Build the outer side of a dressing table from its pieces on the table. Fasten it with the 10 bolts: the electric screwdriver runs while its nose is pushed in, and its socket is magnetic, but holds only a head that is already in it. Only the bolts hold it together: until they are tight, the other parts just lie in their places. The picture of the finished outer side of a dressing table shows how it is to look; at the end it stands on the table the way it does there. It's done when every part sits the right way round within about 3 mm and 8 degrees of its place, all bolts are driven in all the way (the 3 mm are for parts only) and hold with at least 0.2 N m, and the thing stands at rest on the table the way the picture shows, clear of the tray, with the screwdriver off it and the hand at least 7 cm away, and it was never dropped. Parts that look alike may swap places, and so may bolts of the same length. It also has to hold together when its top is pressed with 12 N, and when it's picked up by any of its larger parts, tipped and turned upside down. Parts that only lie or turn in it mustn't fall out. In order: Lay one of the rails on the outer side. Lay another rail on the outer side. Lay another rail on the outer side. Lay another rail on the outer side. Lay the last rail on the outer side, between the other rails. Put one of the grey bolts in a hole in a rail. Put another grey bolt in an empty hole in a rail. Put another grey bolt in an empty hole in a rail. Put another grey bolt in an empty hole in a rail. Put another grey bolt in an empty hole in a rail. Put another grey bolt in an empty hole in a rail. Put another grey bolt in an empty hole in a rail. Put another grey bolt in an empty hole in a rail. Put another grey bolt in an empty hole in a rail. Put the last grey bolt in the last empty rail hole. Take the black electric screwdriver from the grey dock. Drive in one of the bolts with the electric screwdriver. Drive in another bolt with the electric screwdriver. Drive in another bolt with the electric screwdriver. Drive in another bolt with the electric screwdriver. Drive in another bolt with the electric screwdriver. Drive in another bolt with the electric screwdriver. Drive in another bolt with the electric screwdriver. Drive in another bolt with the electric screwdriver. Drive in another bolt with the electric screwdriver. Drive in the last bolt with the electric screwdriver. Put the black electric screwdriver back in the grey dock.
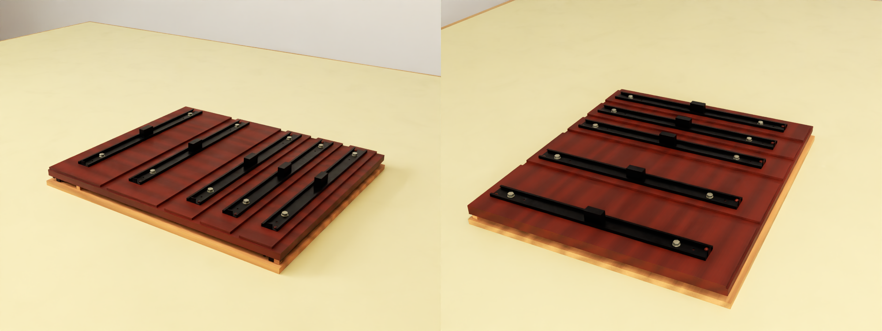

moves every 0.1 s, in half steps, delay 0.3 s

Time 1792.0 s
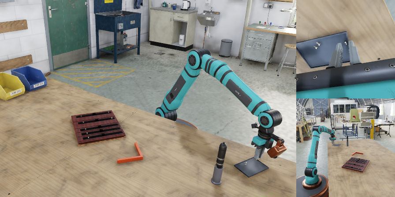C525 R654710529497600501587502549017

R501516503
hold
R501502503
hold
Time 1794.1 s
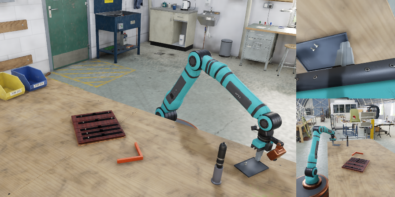C525 R654713528498600503587500550000

hold
hold
R499500502
R498504503
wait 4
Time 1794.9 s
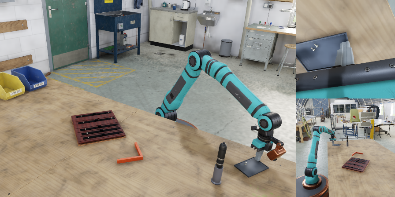C525 R654713528498600503587500550000

hold
hold
hold
hold
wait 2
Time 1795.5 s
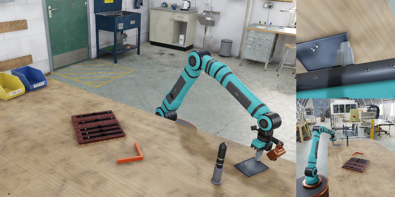C525 R654713528498600502587500550000

hold
R499504502500500500514
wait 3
R501498503
R499494502
R499486502
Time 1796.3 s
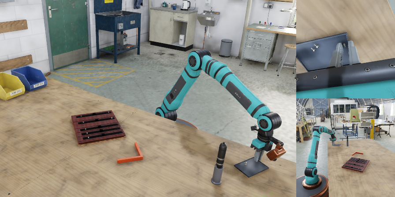C525 R654713528498600503587500550014

R501480503498500499505
R501476503
R501478503500500500497
R501484503
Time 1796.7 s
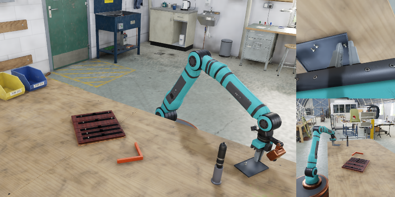C525 R654713528498600503587500550014

hold
R501494503
R499494502
hold
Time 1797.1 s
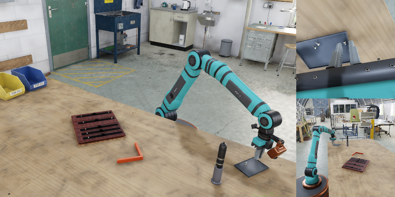C525 R654710528498600503587500550016

hold
hold
hold
hold
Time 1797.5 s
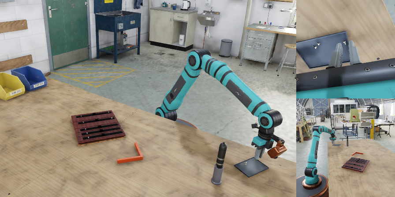C525 R654710528498600503587500550016

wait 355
R498502503
R498510503
R496514502
R496516502
R496512502
R496508502
R497504501
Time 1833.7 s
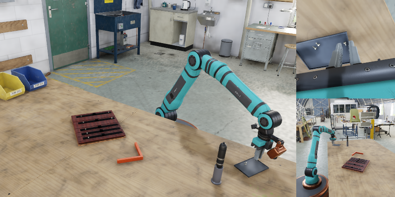C525 R654711528498600503587500550016

R496500500
R494498499
R492498498
R492498498
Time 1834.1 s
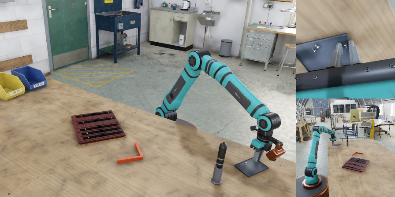C525 R653713528498600503587500550016

R491498499
R492498498
R492498498
hold
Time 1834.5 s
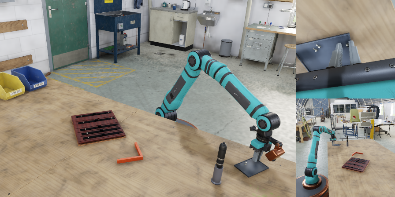C525 R652714528498600503587500550017

R496498500
R497496501
R497494501
R499490502
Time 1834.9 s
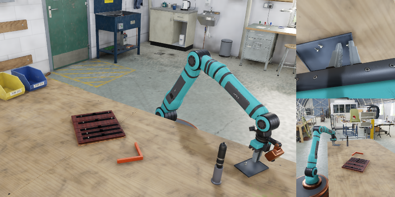C525 R651714527499600503587500550017

R502484504
R502480504
R502480501
R500484500
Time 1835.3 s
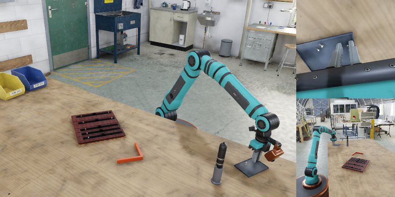C525 R651713527498600503587500550016

hold
R499494502
hold
hold
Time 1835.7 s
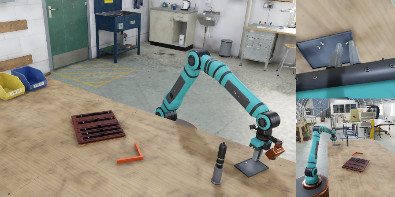C525 R651711527498600503587500550016

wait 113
R499498502495498497500
R499498502488494493500
R499496502481488489500
R500496500472484484500
R500496500470482480500
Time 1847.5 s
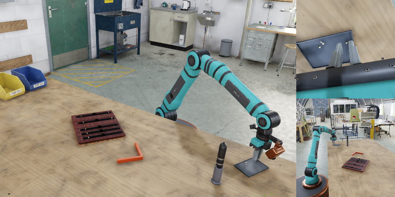C525 R651710527499600502587500550016

R500496500468480477500
R502494501467478475500
R504494501467478474500
R504494501468478472500
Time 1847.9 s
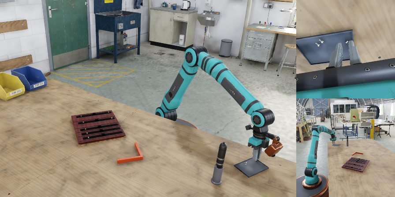C525 R651711527507599489582500557016

R504494501469480471500
R501492501469480469500
R503490503471480469500
R501492501473482470500
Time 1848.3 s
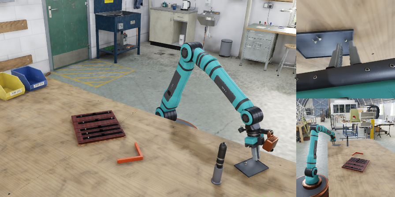C525 R652711526525593474574499567016

R503492503477484475500
R501494502482486479500
R500494503487490485500
R501492502491494489500
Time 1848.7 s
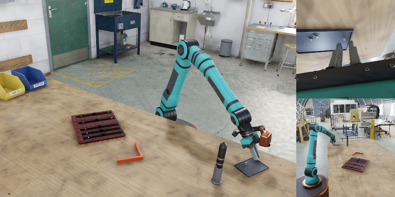C525 R653710527544582463565498576016

R501494504494496492500
hold
R500496503498498497500
hold
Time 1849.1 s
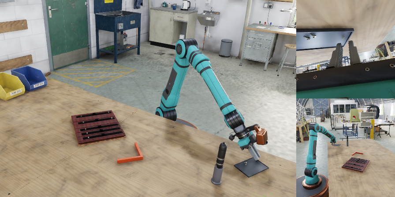C525 R654709526555573460560498580016

hold
hold
hold
hold
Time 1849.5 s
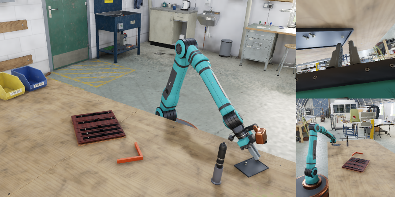C525 R654709527558571459559498581016

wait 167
R500496503500500500497
R498504501499500498500
R493514500496502498497
R491520501
R492518503496502498500
R495510504
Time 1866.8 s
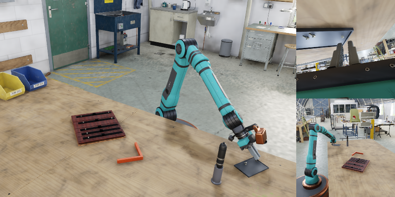C525 R654709527558571459559498581013

hold
R498500501
hold
R500498503500500500497
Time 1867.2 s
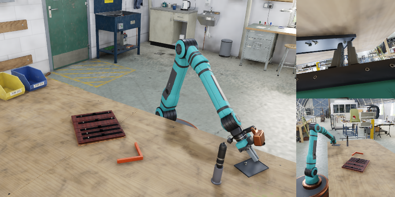C525 R653712527559569457560499580010

hold
hold
hold
hold
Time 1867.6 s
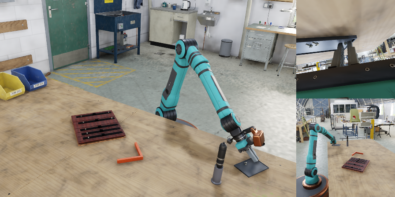C525 R653713526559569457560499580010

hold
hold
hold
hold
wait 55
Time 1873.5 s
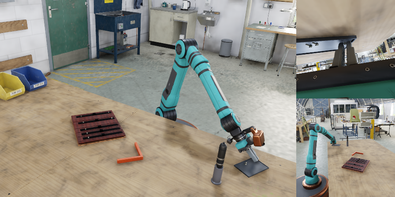C525 R653713527559569457560499580007

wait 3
R501492502502502503500
R500486503506506508500
R498482501511512512500
R497482502514518515500
R497488502518522519500
R498494504522526523500
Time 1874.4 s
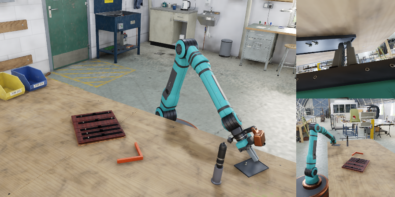C525 R653712527556571458561499579007

R497496503526534525500
R496498501526542524500
R496496502525550520500
R496496502523556516500
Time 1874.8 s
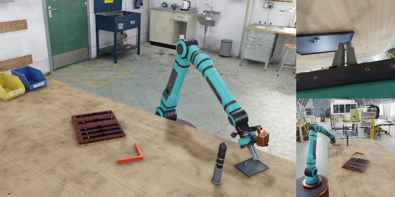C525 R652711527544580459569498572007

R498494503521564512500
R498496503518570508500
R501496503514576504500
R503494503510580501500
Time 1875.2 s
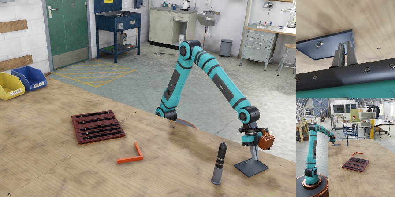C525 R651711527519591464589500546007

R503494503506584499500
R504494502504584498500
R504496504502584498500
R503494506502584498500
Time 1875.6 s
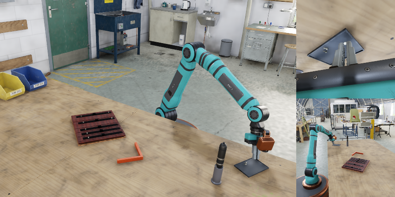C525 R651710527501594467600500503007

R502494506503584497500
R503494507503582497500
R502494508502574499500
R503496508502564499500
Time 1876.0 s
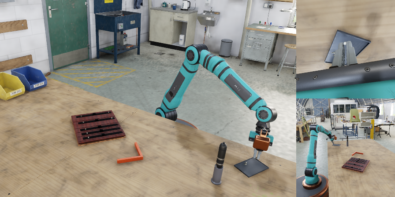C525 R651710527486595471589500455007

R503496506501550499500
R502496504501538498500
R500498503500526500500
R501498503500516500500
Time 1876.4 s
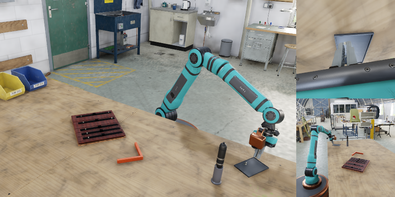C525 R652709528476595480563499422007

R501500503500508500500
hold
R499500502500502500500
hold
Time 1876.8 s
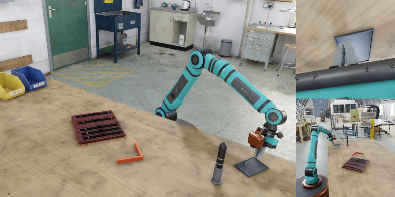C525 R652709528474595484550499413007

hold
hold
hold
hold
hold
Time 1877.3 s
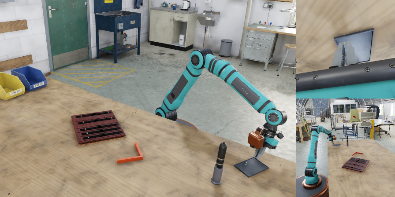C525 R652710528474595484549499413007

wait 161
R503502504501498498500
R508508507505498496500
R509512505
R505512503
R501508503
R498504503
R498502503
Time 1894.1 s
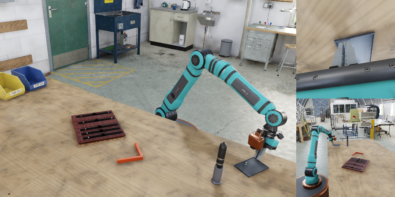C525 R653711529475596486549500413007

R499500502
hold
R499498502500500500505
hold
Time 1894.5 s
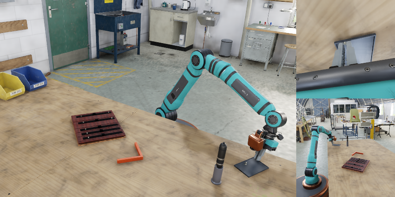C525 R653713529475596486549500413007

hold
hold
hold
R501496503495500504500
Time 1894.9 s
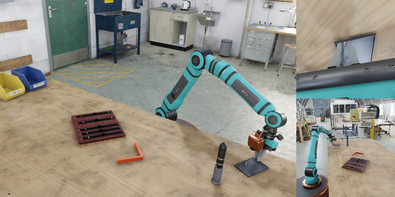C525 R653713529475596486549500413012

R499496502491500511500
R501496503488500521500
R501496503483500530504
R502496504479500537500
R503494502478500538497
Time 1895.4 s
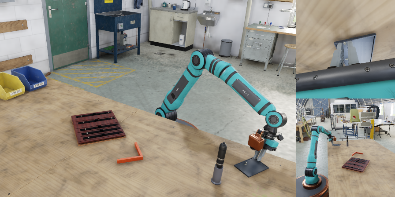C525 R653713529473595485549500413012

R504492505479500537500
R504490505481502533500
R502492504482500527500
R501492503486500520500
